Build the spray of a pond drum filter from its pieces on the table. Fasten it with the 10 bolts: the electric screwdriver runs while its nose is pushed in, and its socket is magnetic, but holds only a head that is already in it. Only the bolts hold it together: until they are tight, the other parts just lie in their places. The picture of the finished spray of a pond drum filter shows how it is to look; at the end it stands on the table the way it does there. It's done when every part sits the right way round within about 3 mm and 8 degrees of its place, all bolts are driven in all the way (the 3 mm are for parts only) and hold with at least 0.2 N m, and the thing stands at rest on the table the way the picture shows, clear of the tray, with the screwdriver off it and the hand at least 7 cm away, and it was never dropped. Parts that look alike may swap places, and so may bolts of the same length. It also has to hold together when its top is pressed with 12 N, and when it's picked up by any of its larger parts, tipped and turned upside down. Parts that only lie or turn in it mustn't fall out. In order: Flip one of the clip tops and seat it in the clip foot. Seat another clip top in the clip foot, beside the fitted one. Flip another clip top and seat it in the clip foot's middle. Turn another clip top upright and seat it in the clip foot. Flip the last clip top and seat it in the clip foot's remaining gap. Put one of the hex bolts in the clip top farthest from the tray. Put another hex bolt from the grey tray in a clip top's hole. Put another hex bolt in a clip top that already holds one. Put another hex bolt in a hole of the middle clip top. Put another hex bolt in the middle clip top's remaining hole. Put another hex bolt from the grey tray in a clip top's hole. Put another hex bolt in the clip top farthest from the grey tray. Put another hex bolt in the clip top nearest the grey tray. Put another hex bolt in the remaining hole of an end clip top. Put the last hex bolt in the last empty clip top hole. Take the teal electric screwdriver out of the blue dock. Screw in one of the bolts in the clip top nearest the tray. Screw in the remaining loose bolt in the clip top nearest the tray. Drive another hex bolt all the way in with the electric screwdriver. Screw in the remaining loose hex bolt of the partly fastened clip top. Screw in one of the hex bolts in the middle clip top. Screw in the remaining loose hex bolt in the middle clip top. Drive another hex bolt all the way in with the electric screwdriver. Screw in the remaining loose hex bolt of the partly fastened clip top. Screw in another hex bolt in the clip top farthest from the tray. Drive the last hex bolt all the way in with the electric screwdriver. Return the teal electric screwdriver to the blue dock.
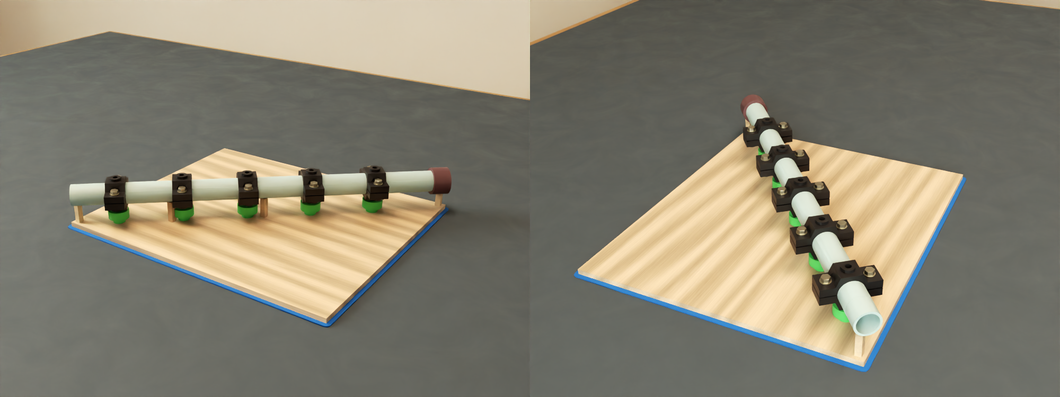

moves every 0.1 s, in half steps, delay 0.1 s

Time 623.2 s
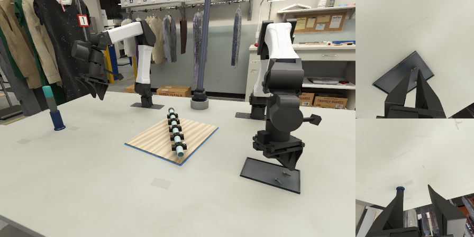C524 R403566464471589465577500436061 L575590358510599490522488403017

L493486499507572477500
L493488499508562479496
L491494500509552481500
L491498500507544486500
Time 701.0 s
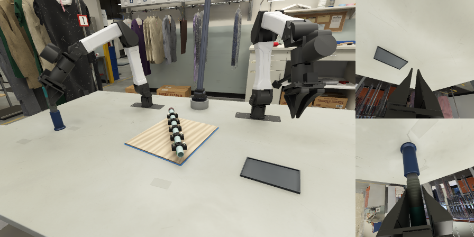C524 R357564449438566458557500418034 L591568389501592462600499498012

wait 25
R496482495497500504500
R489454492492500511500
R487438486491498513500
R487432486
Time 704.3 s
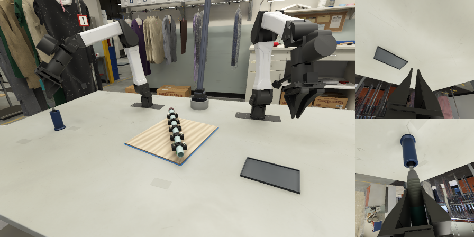C524 R356554449438566458556500417031 L591568389501592462600499498012

R491402491
R494404496
R501410479492496511500
R515420451490488511500
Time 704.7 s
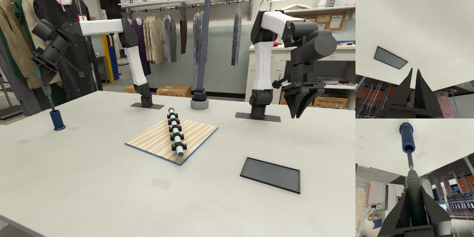C524 R356542449438566458556500417031 L591568389501592462600499498012

R528436423490480511500
R543452398488474512500
R554464389486470513500
R564474391488470512500
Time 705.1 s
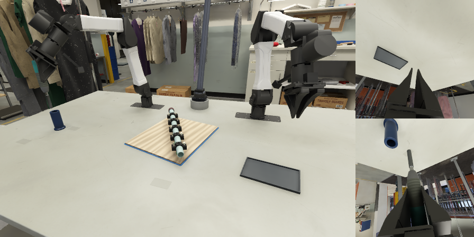C524 R365536435444565449568500426031 L591568389501592462600499498012

R570474394487470510500
R578474397487468510500
R582472402486468509500
R586472405485470509500
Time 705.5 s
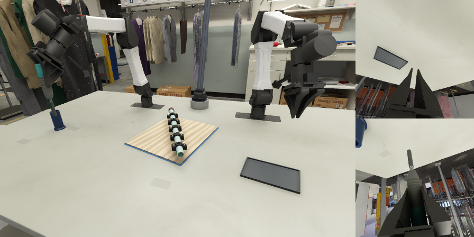C524 R381537417456564437581499442031 L591568389501592462600499498012

R590472409485470509500
R593470412485470509500
R598470417484472508500
R602468421483470506500
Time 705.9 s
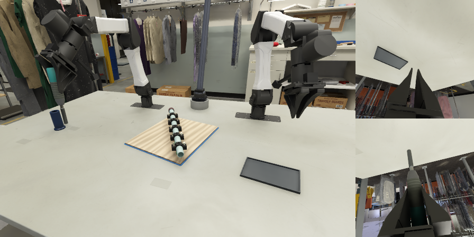C524 R401539402469563429591499459031 L591568389501592462600499498012

R606466428481470507500
R610464433481472507500
R612464438482472504500
R615466444484472503500
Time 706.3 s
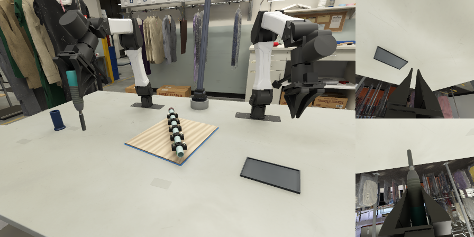C524 R423540391483561422597498478031 L591568389501592462600499498012

R618466449481472502500
R622464454481470502500
R625462461480472500500
R625466466480472500500
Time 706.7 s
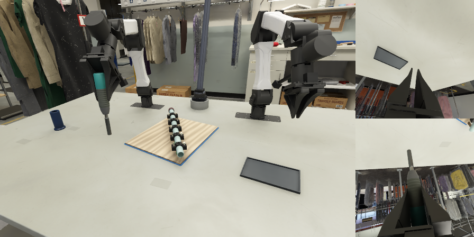C524 R447542386499560420600498497031 L591568389501592462600499498012

R624466473479472499500
R623466480481472498500
R618468487483474497500
R609470493483476497500
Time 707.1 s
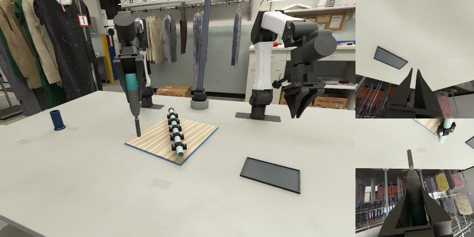C524 R471543384514558420599497515031 L591568389501592462600499498012

R596468493481480498500
R582468495481484498500
R565468494483488497500
R549468492485492496500
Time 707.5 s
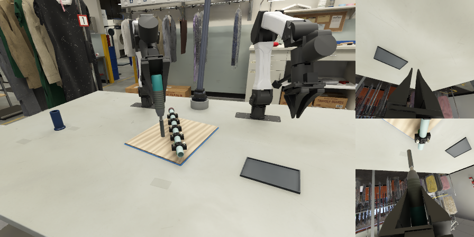C524 R488545386524557422596497527031 L591568389501592462600499498012

R534466488
R523464487482498495500
R516464486
R511466486
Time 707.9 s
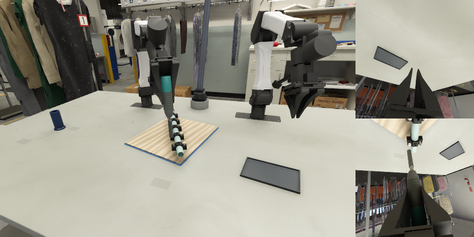C524 R493546387526557422595498530030 L591568389501592462600499498012

R509460487
hold
hold
hold
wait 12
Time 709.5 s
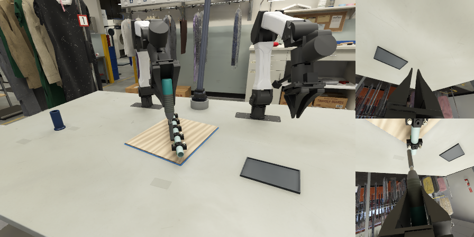C524 R494548387526558423595498531030 L591568389501592462600499498012

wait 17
R508452483
R508456483
R509460482
R509462482
R509462482
R509462482
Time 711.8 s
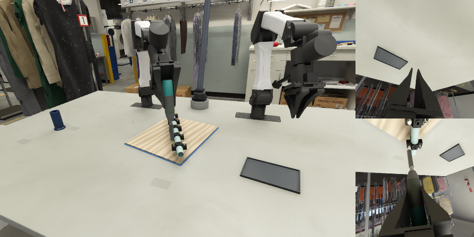C524 R494549387526557422595498531030 L591568389501592462600499498012

R509464482
R508462483
R508462483
R508464483
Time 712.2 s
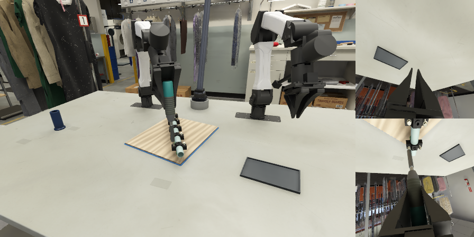C524 R494549387526557422595498531030 L591568389501592462600499498012

R507464481
R509462481
R511462481
hold
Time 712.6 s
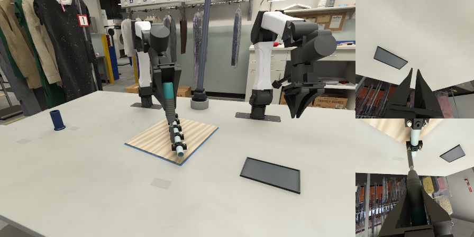C524 R495551387526557422595498531030 L591568389501592462600499498012

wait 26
R506454484
R506442484482500495500
R502432486483500492500
R487428482483500488500
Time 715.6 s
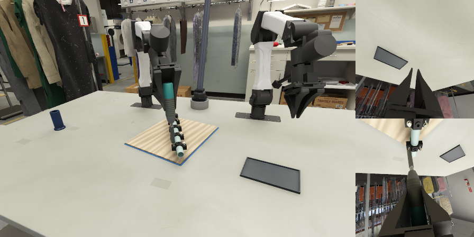C524 R494550387526557422595498531030 L591568389501592462600499498012

R484432481482500484500
R486440480482500486500
R497446484
R509448487
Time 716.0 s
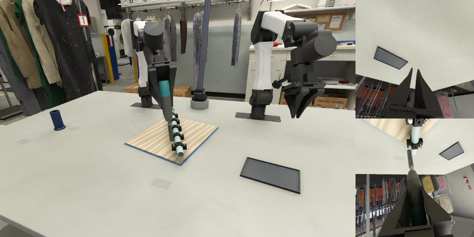C524 R491549386529557423595493531030 L591568389501592462600499498012

R512450488
R509450487
R509450487
hold
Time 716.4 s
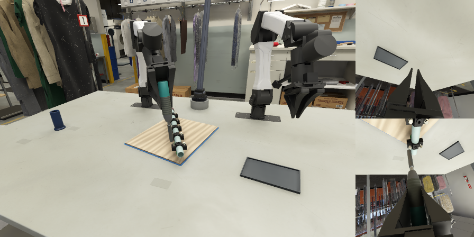C524 R492549386529556423595493531030 L591568389501592462600499498012

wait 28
R509448487
R509450487
R511452486
R512450488
R511448486
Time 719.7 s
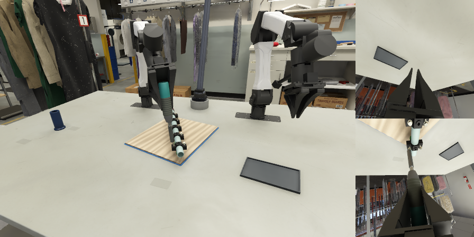C524 R493550387529557423595493531030 L591568389501592462600499498012

R508452485
R508454483
R508454485
R508454485
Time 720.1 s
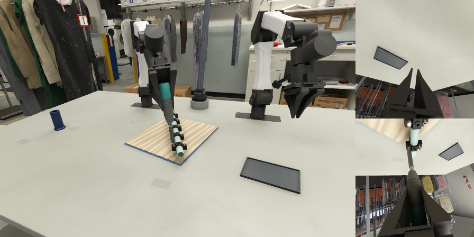C524 R493551387530556423595493531030 L591568389501592462600499498012

R508456483
hold
hold
hold
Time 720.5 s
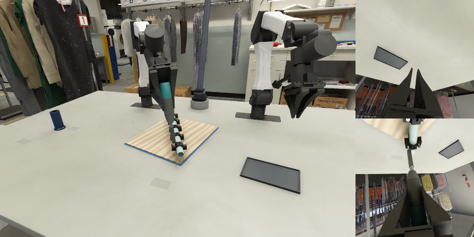C524 R493550385530554422595493531030 L591568389501592462600499498012

hold
hold
hold
hold
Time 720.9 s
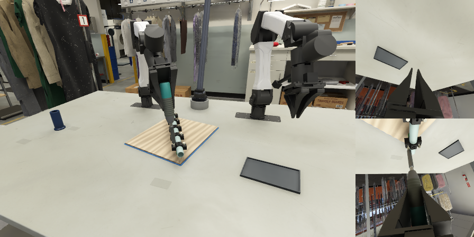C524 R493550386530554421595493531030 L591568389501592462600499498012

hold
hold
hold
hold
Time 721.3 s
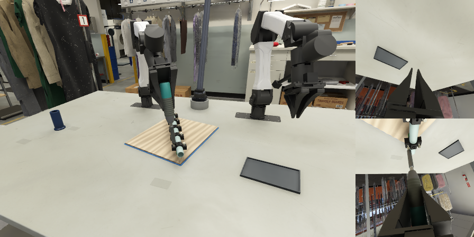C524 R493550386530554421595493531030 L591568389501592462600499498012

hold
hold
hold
hold
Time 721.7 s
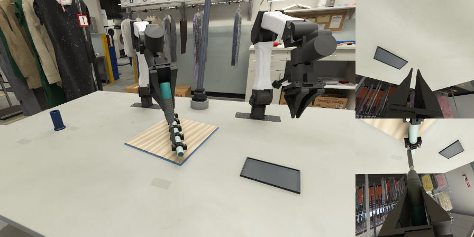C524 R493550386530554421595493531030 L591568389501592462600499498012

hold
hold
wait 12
R505456491
R501442488484500494500
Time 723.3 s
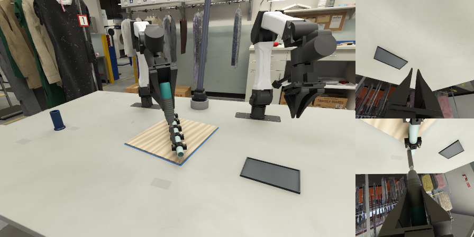C524 R493550386530554422595493531030 L591568389501592462600499498012

R497432484
R494436483487500495500
R490442483490500498500
R499454483490500498500
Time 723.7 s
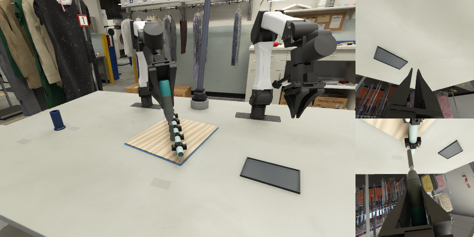C524 R492548386530556423595492531030 L591568389501592462600499498012

R509464487
R508464485
R508462483484500494500
R510460484
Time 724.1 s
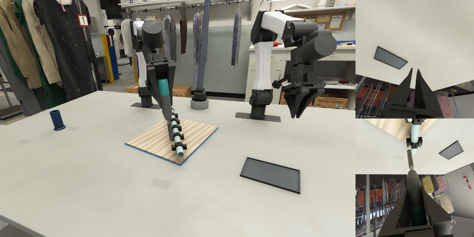C524 R492548386530557423595492531030 L591568389501592462600499498012

hold
hold
hold
hold
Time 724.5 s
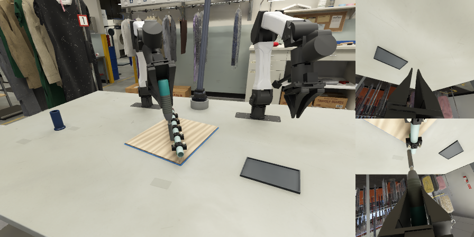C524 R492548386530557423595492531030 L591568389501592462600499498012

hold
hold
hold
hold
